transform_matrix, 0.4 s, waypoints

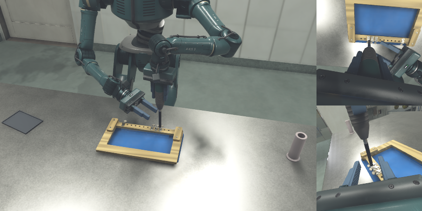R 456 149 80, 34 90 -26, 94 -35 1, 44. L 474 191 185, -1 0 -100, -14 -99 0, 35. Base. Camera 1361 393 832, -77 -18 -61, -23 97 0
right matrix: 0.085 0.937 0.338 0.456 0.248 -0.349 0.904 0.149 0.965 0.007 -0.262 0.080; gripper: 0.044
left matrix: 0.990 -0.140 -0.013 0.474 -0.140 -0.990 0.002 0.191 -0.013 0.000 -1.000 0.185; gripper: 0.035
base: 0.000 0.000 0.000

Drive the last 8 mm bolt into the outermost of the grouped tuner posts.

right matrix: 0.083 0.938 0.338 0.456 0.247 -0.348 0.904 0.149 0.965 0.009 -0.261 0.080
left matrix: 0.990 -0.140 -0.012 0.474 -0.140 -0.990 0.003 0.191 -0.012 -0.001 -1.000 0.181; gripper: 0.001
